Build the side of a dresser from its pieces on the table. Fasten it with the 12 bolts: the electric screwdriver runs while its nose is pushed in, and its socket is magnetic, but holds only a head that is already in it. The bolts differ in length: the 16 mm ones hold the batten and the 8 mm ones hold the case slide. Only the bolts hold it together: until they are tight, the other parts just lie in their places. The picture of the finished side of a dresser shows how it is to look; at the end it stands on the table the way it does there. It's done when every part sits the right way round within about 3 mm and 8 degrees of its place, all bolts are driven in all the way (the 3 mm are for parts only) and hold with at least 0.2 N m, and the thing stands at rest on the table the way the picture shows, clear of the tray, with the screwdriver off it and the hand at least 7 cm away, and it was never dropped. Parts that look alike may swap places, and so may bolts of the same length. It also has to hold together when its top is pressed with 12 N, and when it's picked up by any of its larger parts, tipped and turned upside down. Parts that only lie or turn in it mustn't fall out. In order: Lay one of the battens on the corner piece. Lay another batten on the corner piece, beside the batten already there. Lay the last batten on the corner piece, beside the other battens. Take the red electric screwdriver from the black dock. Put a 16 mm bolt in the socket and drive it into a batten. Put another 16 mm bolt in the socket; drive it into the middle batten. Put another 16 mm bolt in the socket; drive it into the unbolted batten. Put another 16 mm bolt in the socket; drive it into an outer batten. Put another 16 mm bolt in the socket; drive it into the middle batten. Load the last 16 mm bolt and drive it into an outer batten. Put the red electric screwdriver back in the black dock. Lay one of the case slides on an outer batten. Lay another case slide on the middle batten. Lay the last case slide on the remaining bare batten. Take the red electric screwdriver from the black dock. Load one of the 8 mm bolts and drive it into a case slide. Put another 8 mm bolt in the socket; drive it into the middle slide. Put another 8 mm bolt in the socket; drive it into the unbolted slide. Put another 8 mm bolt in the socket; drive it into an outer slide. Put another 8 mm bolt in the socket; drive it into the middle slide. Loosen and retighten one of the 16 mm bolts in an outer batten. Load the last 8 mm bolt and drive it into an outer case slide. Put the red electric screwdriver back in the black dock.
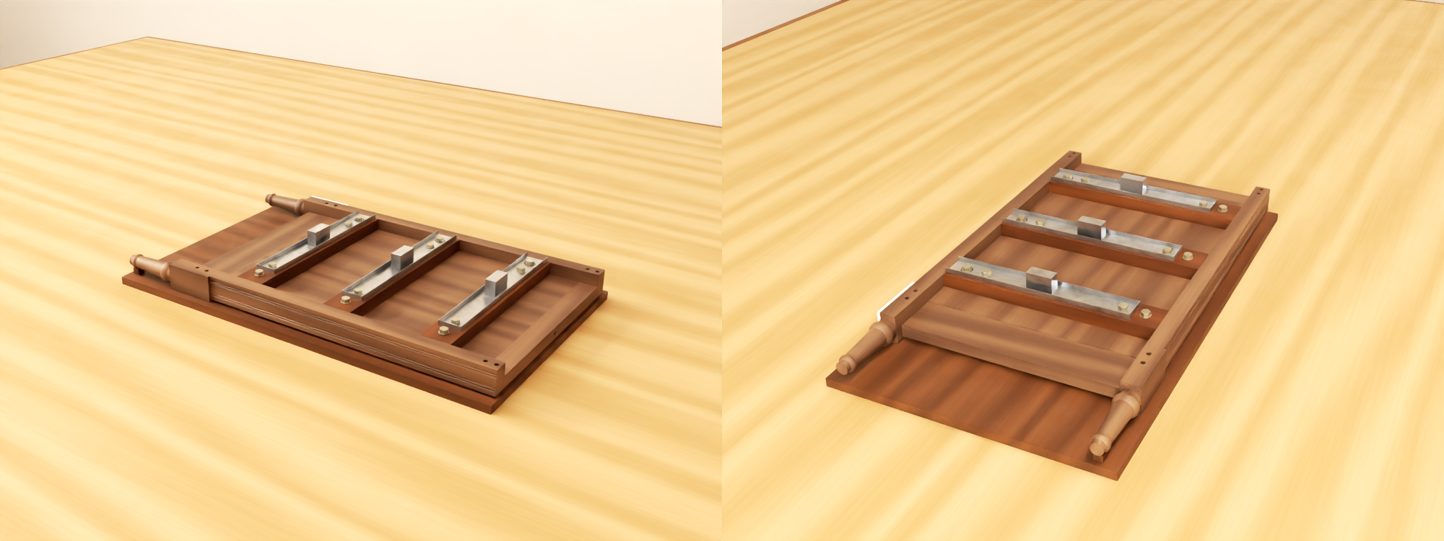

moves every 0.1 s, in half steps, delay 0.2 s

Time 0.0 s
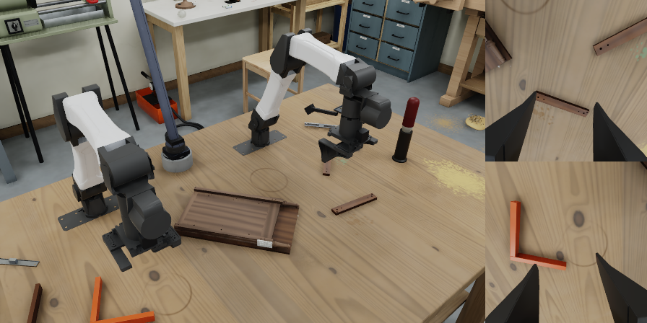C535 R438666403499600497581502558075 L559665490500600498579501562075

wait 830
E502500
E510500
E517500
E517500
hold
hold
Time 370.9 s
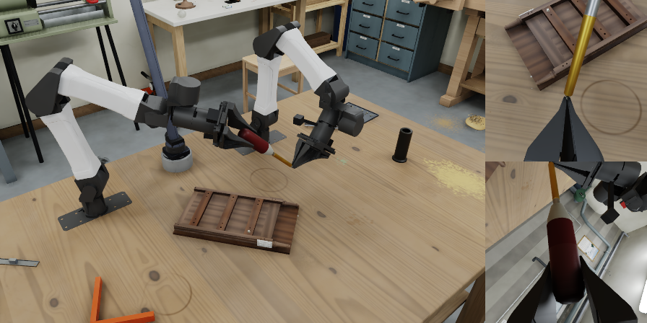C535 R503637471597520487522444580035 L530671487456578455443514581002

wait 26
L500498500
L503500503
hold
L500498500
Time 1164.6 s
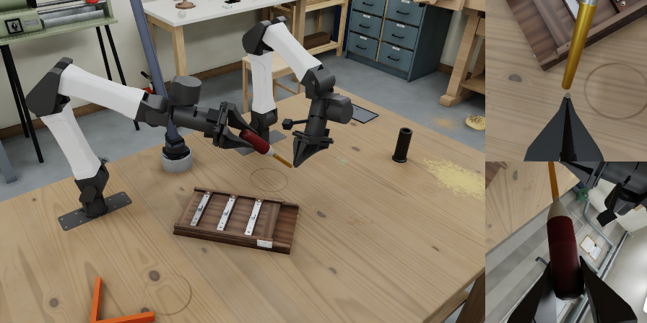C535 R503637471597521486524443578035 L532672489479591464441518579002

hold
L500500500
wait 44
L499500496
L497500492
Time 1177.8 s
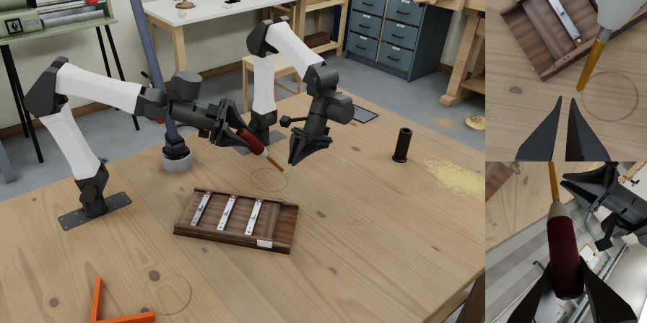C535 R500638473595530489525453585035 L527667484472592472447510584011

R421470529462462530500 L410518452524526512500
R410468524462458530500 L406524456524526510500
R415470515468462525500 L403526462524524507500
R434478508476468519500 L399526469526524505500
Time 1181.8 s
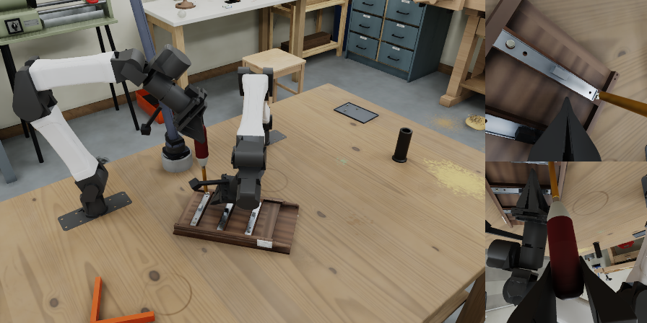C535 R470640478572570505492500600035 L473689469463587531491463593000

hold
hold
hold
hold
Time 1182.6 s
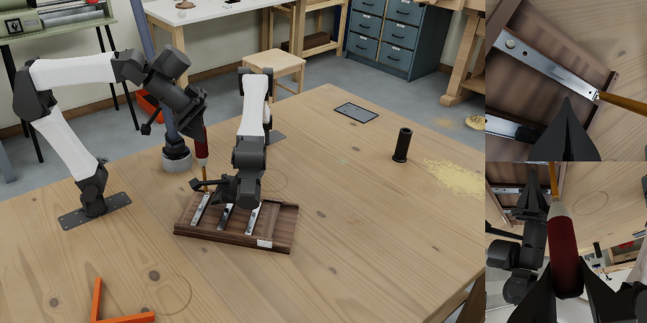C535 R470640478572570505492500600035 L473689469463587531491463593000

hold
hold
hold
hold
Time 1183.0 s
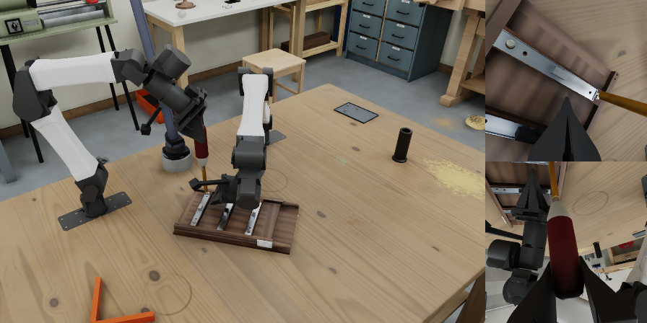C535 R470640478572570505492500600035 L473689469463587531491463593000

hold
hold
hold
hold
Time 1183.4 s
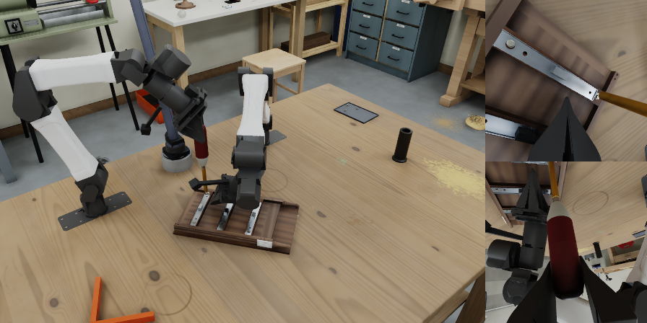C535 R470640478572570505492500600035 L473689469463587531491463593000

hold
hold
hold
hold
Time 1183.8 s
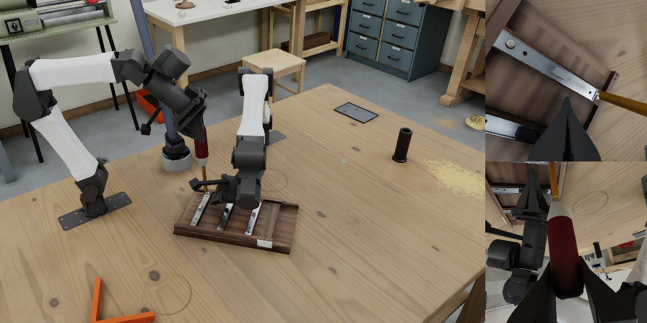C535 R470640478572570505492500600035 L473689469463587531491463593000

hold
hold
hold
hold
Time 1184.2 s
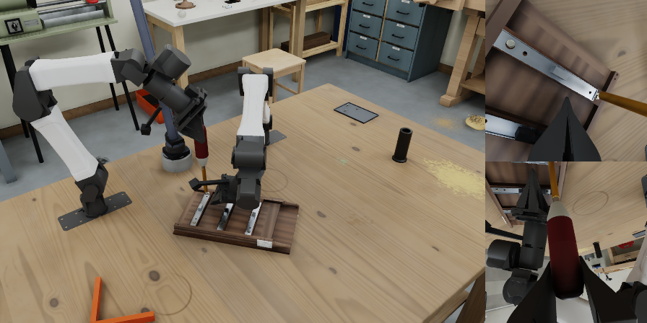C535 R470640478572570505492500600035 L473689469463587531491463593000

hold
hold
hold
hold
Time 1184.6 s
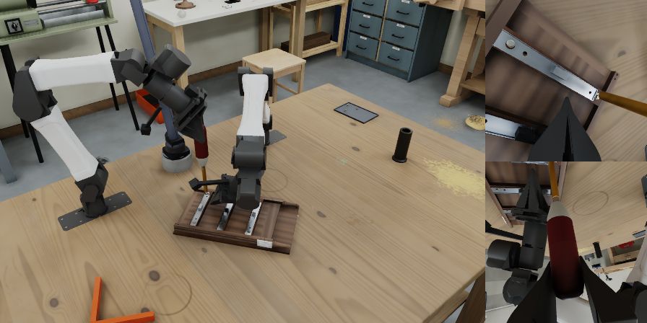C535 R470640478572570505492500600035 L473689469463587531491463593000

hold
hold
hold
hold
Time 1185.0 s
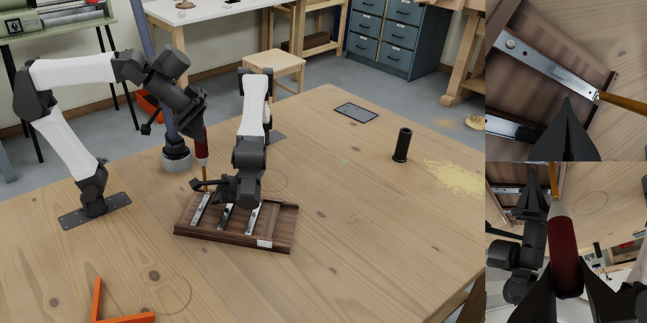C535 R470640478572570505492500600035 L473689469463587531491463593000

hold
hold
hold
hold
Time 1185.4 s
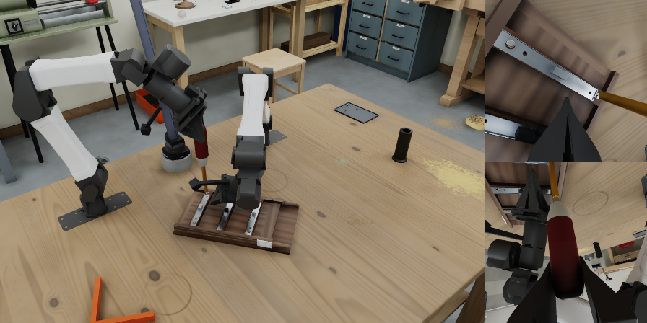C535 R470640478572570505492500600035 L473689469463587531491463593000

hold
hold
hold
hold
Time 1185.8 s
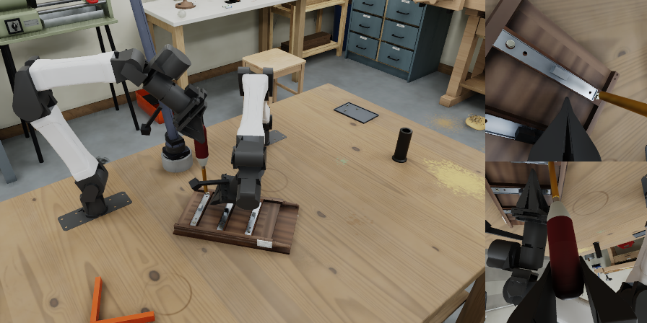C535 R470640478572570505492500600035 L473689469463587531491463593000

hold
hold
hold
hold
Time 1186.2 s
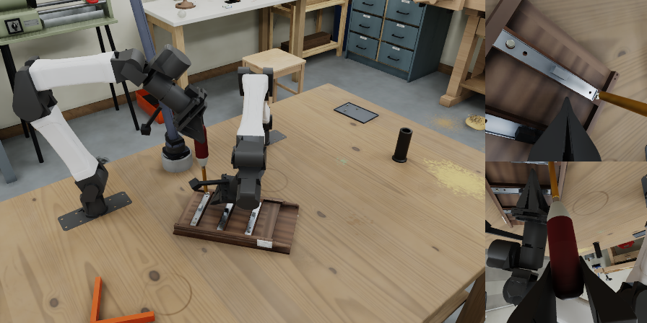C535 R470640478572570505492500600035 L473689469463587531491463593000

hold
hold
hold
hold
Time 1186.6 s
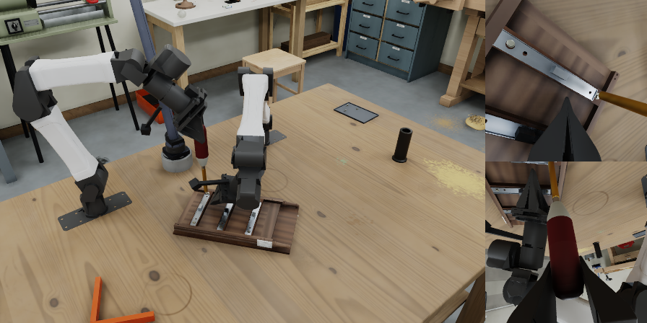C535 R470640478572570505492500600035 L473689469463587531491463593000

hold
hold
hold
hold
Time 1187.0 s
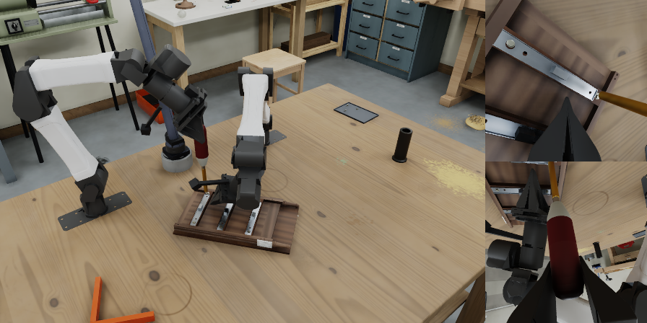C535 R470640478572570505492500600035 L473689469463587531491463593000

hold
R517486497
R517492494
R517494491
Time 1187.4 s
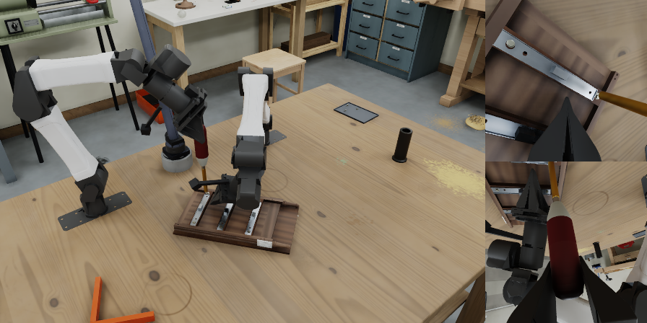C535 R470640478572570505492500600035 L473689469463587531491463593000

R515492496
R516490498
hold
R516488501
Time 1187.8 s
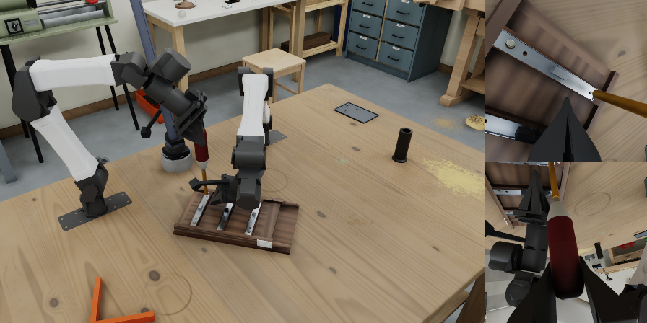C535 R470642477571570505492500600035 L473689469463587531491463593000

R516488501
R516488501
hold
hold
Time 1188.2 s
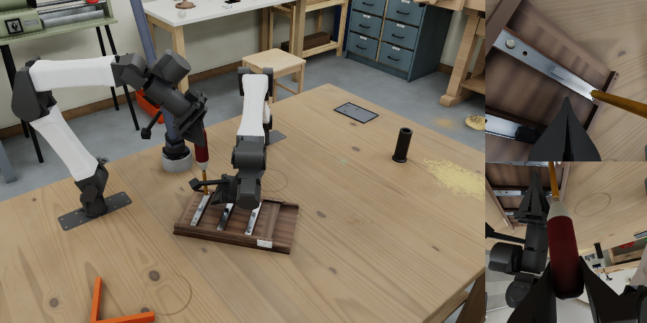C535 R470643476572570505492500600035 L473689469463587531491463593000

hold
hold
hold
hold
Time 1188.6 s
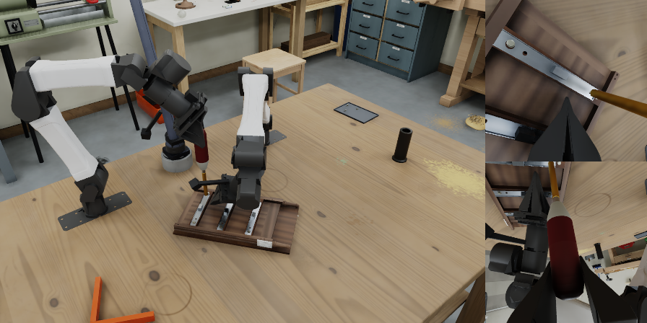C535 R470643476572570505492500600035 L473689469463587531491463593000

hold
hold
hold
hold
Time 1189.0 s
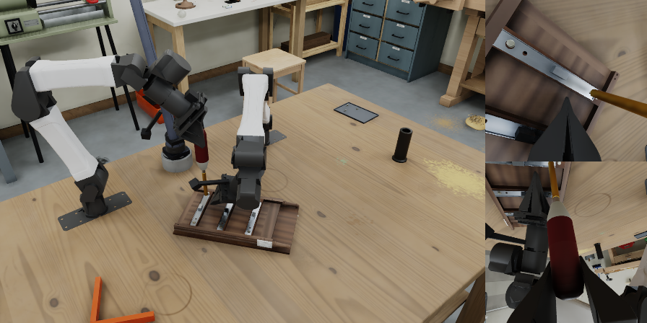C535 R470643476572570505492500600035 L473689469463587531491463593000

hold
hold
hold
hold
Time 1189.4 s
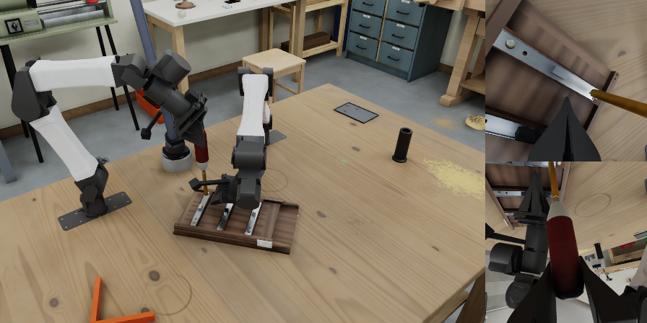C535 R470643476572570505492500600035 L473689469463587531491463593000

hold
hold
hold
hold
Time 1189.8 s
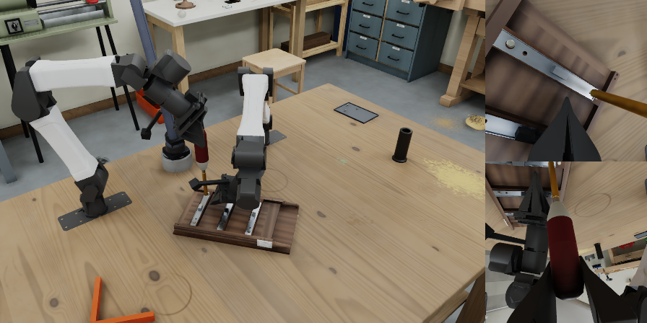C535 R470643476572570505492500600035 L473689469463587531491463593000

hold
hold
hold
hold
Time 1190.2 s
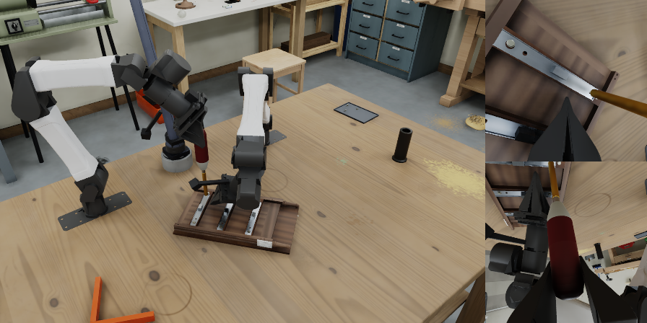C535 R470643476572570505492500600035 L473689469463587531491463593000

hold
hold
hold
hold
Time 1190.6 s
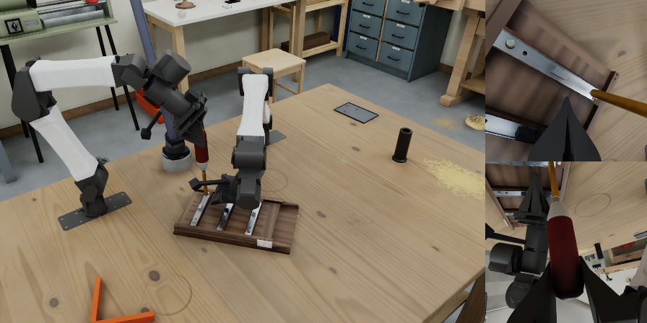C535 R470643476572570505492500600035 L473689469463587531491463593000

hold
hold
hold
hold
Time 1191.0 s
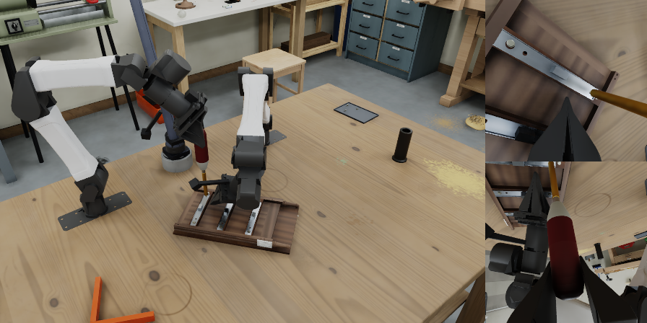C535 R470643476572570505492500600035 L473689469463587531491463593000

hold
hold
hold
hold
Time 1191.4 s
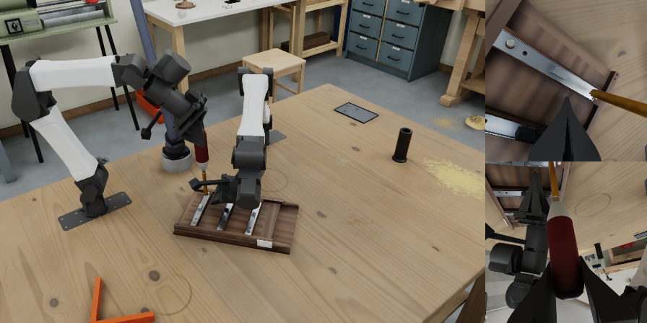C535 R470643476572570505492500600035 L473689469463587531491463593000

hold
hold
hold
hold
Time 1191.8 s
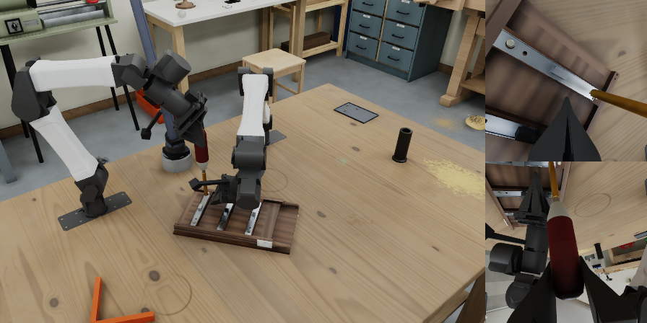C535 R470643476572570505492500600035 L473689469463587531491463593000

hold
hold
hold
hold
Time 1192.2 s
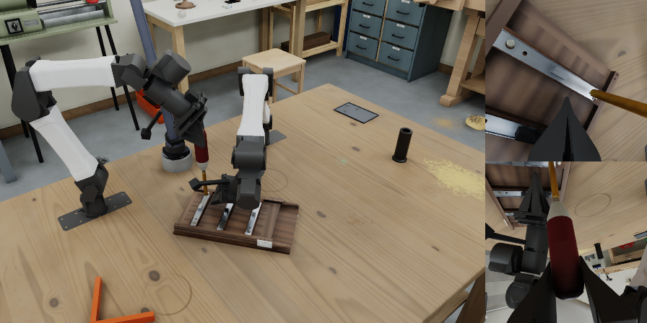C535 R470643476572570505492500600035 L473689469463587531491463593000

hold
hold
hold
hold
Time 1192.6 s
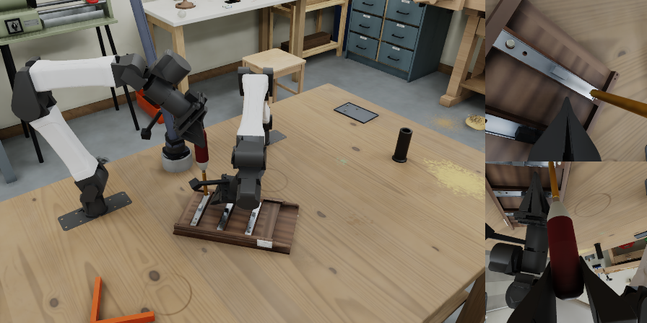C535 R470643476572570505492500600035 L473689469463587531491463593000

hold
L500500497
hold
hold
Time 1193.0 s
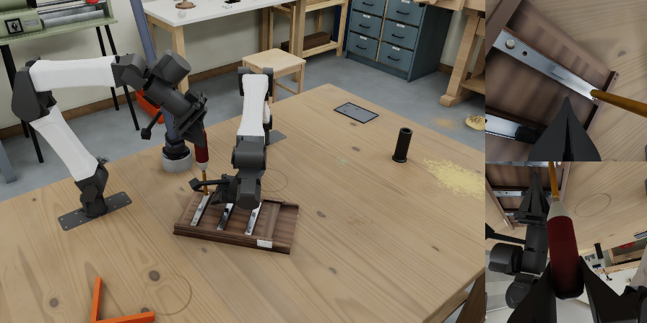C535 R470643476572570505492500600035 L473689469463587531491463593000

hold
hold
hold
hold
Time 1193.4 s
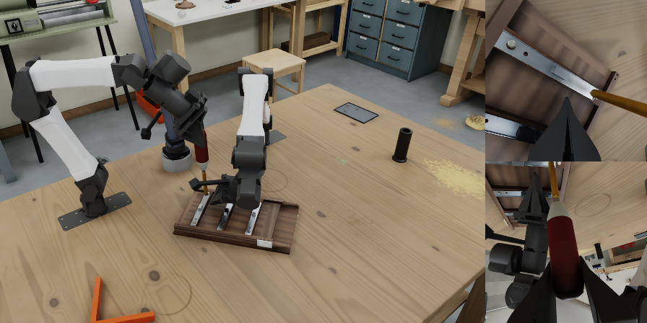C535 R470643476572570505492500600035 L473688468463587531491463593000

R517486503
hold
R516486501
R514486503
R514488503
R513488501500500492500
hold
R511490500500500494500
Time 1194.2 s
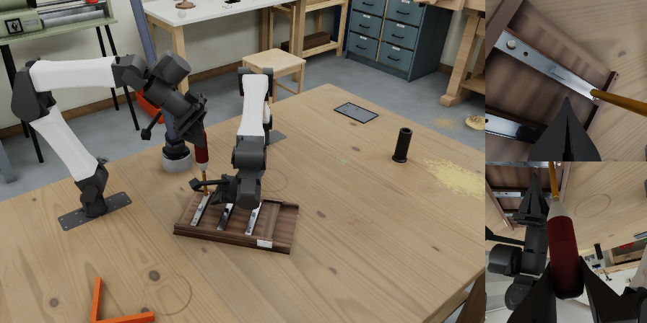C535 R470643477572570506492500600035 L473688468463587531491463593000

R510492501
R507496501501500496500
R507498501500500497500
hold
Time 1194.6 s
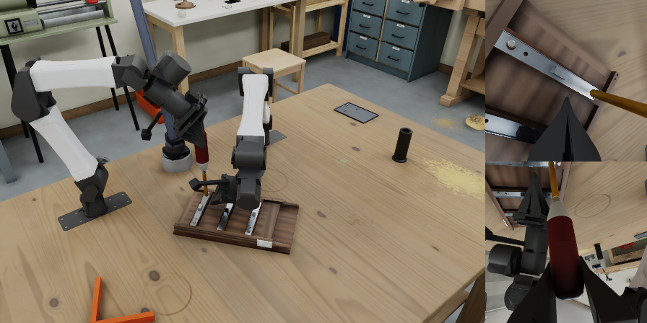C535 R470643477572570506492500600035 L473688468463587531491463593000

hold
hold
hold
hold
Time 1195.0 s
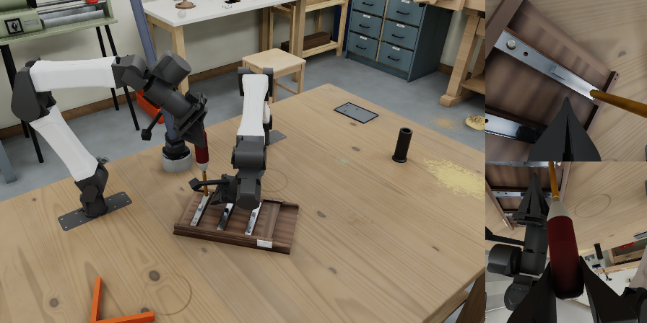C535 R470643477572570505492500600035 L473688468463587531491463593000

hold
hold
hold
hold
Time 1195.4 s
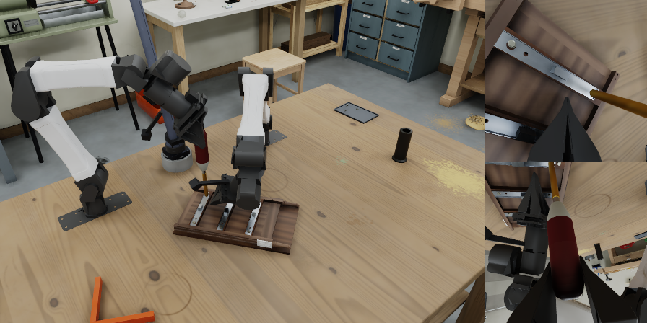C535 R470643477572570505492500600035 L473688468463587531491463593000

hold
hold
hold
hold
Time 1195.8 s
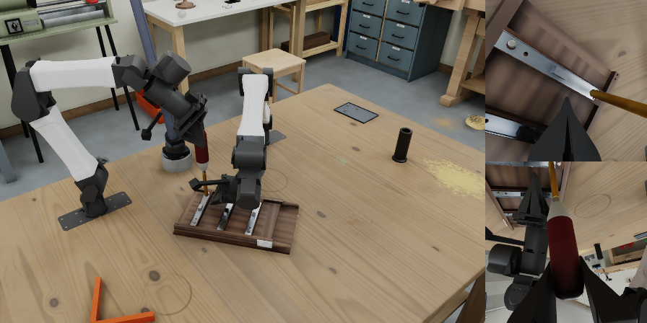C535 R470643477572570505492500600035 L473688468463587531491463593000

hold
hold
hold
hold
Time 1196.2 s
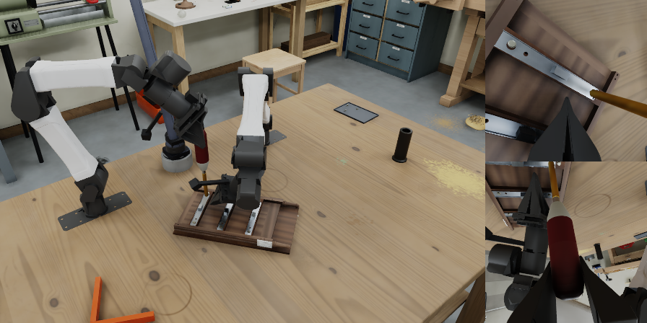C535 R470643477572570505492500600035 L473688468463587531491463593000

hold
hold
hold
hold
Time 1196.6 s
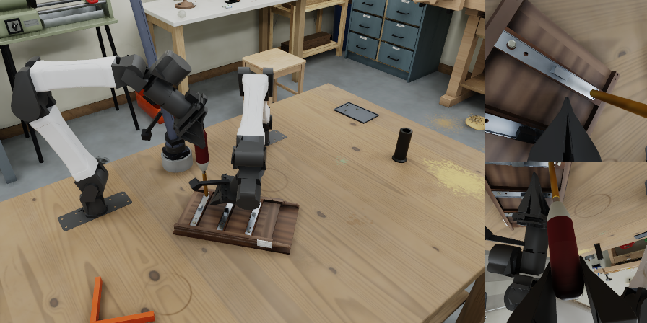C535 R470643477572570505492500600035 L473688468463587531491463593000

hold
hold
hold
hold
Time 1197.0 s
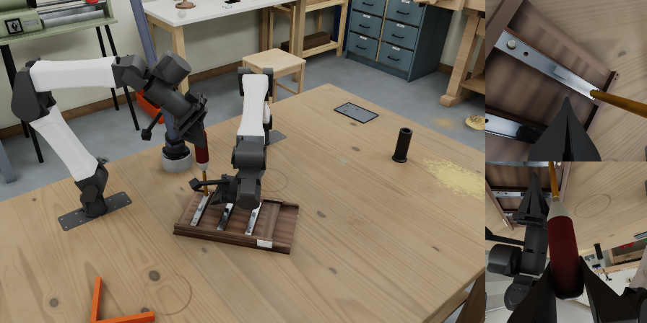C535 R470643477572570505492500600035 L473688468463587531491463593000

hold
hold
hold
hold
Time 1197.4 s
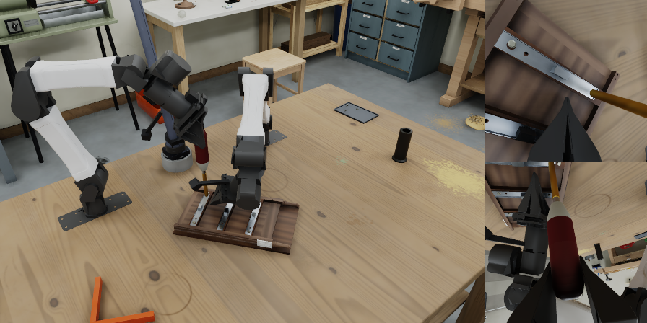C535 R470643477572570505492500600035 L473688468463587531491463593000

hold
hold
hold
hold
